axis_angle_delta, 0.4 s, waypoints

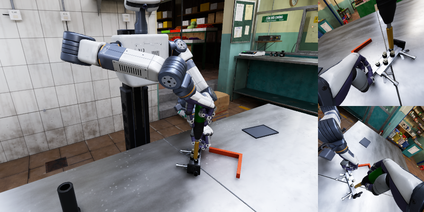R 595 -68 188, -7 5 -100, 17 98 3, 27, tips 15 26 124, 24 67 125, 6 70 126, -10 43 56, -22 42 51. L 524 13 13, 10 -26 -96, -95 -31 -1, 0, tips 18 -42 103, 20 -52 105, 7 -45 63, -10 -43 56, -22 -41 51. Camera 1041 -486 474, -81 48 -35, 51 86 -2

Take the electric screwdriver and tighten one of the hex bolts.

right position: 0.9 0.2 -0.3; rotation: 0.48 -0.86 0.17 0.2; gripper: 0.8; thumb: -0.1 2.4 -0.8; index: -0.2 -1.1 -0.4; middle: -0.1 -1.5 -0.6; ring: 0.0 0.0 0.0; little: 0.1 -0.1 0.1
left position: -0.1 0.1 -1.6; rotation: 0.40 0.91 0.03 1.0; gripper: 0.0; thumb: 0.0 -0.4 0.0; index: 0.0 0.5 0.0; middle: 0.0 0.0 0.1; ring: 0.0 0.0 0.0; little: 0.1 0.0 0.0
